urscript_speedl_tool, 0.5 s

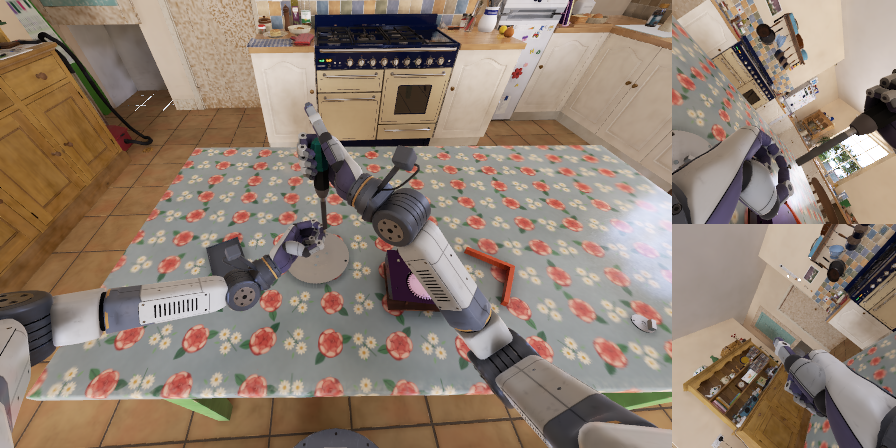R -89 231 382, -99 -11 0, 1 -17 98, 0, tips 68 94 79, 22 41 71, 5 36 68, -11 34 65, -27 37 67. L -19 447 388, 98 -17 5, 5 0 -100, 0, tips 18 -41 106, 19 -53 107, 6 -45 63, -10 -43 56, -22 -42 51. Base. Camera 1390, 0 73 68, 100 0 0

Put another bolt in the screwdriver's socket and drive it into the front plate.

speedl(in_tool([0.000, 0.000, 0.000, 0.00, 0.00, 0.00]), a=5) # right
rq_move(255) # right
set_thumb([0.000, 0.000, 0.000]) # right
set_index([0.000, 0.000, 0.000]) # right
set_middle([0.000, 0.000, 0.000]) # right
set_ring([0.000, 0.000, 0.000]) # right
set_little([0.000, 0.000, 0.000]) # right
speedl(in_tool([0.006, 0.002, 0.003, -0.05, 0.00, -0.01]), a=5) # left
rq_move(255) # left
set_thumb([0.000, 0.000, 0.000]) # left
set_index([0.000, 0.000, 0.000]) # left
set_middle([0.000, 0.000, 0.000]) # left
set_ring([0.000, 0.000, 0.000]) # left
set_little([0.000, 0.000, 0.000]) # left
set_base([0.000, 0.000, 0.000])
